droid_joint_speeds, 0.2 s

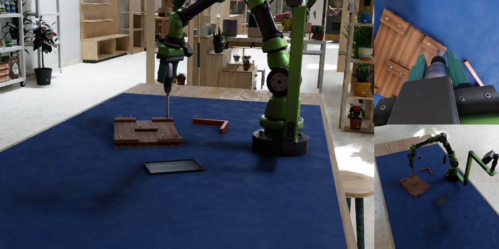R joints 17 20 -11 98 -10 55 -17, 423 -211 169, 23 -13 -97, -46 -89 1, 37. Camera -34 1545 434, 20 -95 -23, -98 -21 2

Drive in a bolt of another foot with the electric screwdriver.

[0.01, 0.02, 0.00, 0.02, 0.02, -0.05, 0.01, 1.00]
